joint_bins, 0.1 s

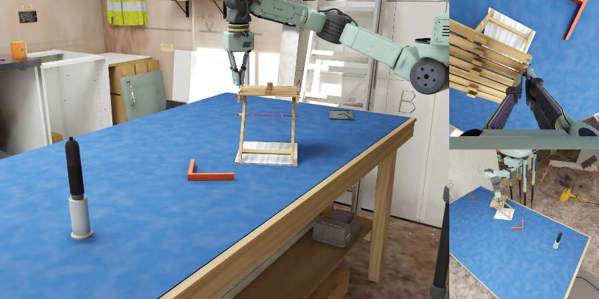R joints 10 109 -81 71 -76 105 -77, 748 268 245, 2 -3 -100, 63 78 -1, 5. Torso joints 612. Base. Camera -122 1554 529, 56 -77 -32, -81 -58 -1

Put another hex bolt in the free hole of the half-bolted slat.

128 128 128 129 128 128 128 0 128 128 128 128
